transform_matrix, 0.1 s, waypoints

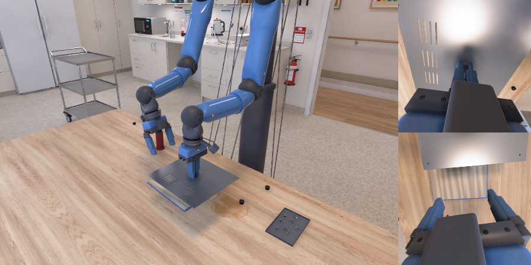R 478 105 153, -12 35 -93, 94 33 0, 94. L 448 307 131, -1 1 -100, -97 -23 0, 7. Base. Camera 844 1015 694, -46 -77 -44, -86 51 0
right matrix: -0.311 0.942 -0.124 0.478 0.875 0.335 0.349 0.105 0.371 0.000 -0.929 0.153; gripper: 0.094
left matrix: 0.235 -0.972 -0.005 0.448 -0.972 -0.235 0.009 0.307 -0.010 0.003 -1.000 0.131; gripper: 0.007
base: 0.000 0.000 0.000

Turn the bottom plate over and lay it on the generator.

right matrix: -0.311 0.942 -0.124 0.478 0.875 0.335 0.350 0.104 0.371 0.001 -0.929 0.153
left matrix: 0.242 -0.970 -0.005 0.433 -0.970 -0.242 0.001 0.228 -0.002 0.004 -1.000 0.098; gripper: 0.000
base: 0.000 0.001 -0.001
